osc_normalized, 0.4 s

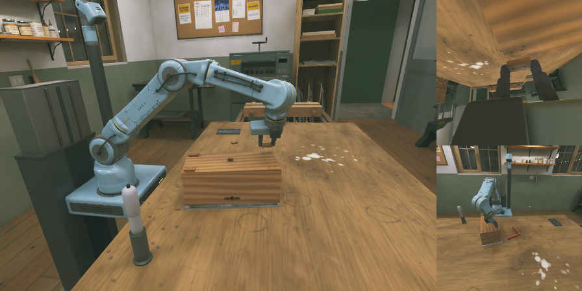R 676 30 180, -8 41 -91, -98 -17 1, 32. Base. Camera 664 -789 479, -20 91 -35, 98 19 -5

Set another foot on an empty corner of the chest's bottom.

[-0.002, 0.003, -0.013, 0.000, 0.000, 0.000, 1.00, 0.000, 0.000, 0.000]
